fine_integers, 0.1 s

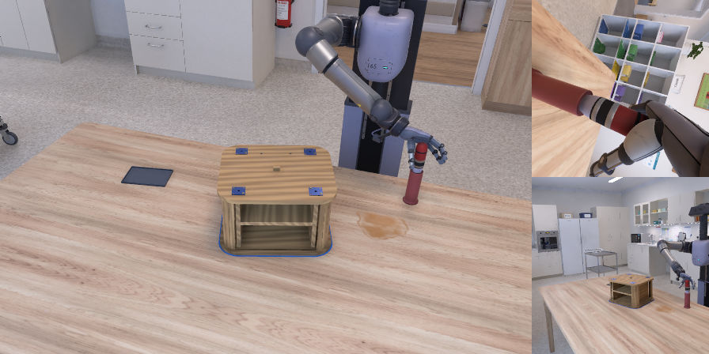R 475 205 165, 66 44 -61, -51 86 7, 79, tips 12 -7 104, 18 85 105, 3 85 105, -10 86 102. Base. Camera 1751 144 912, -79 -26 -56, -32 95 1
47509,20499,16475,-5629,21870,3649,7916,1240,-667,10441,1795,8514,10517,332,8505,10537,-1042,8593,10200,0,0,0

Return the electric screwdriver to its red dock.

47355,20414,16624,-5630,21861,3654,7917,1247,-663,10456,1799,8544,10506,296,8516,10548,-1096,8535,10230,1,0,-1
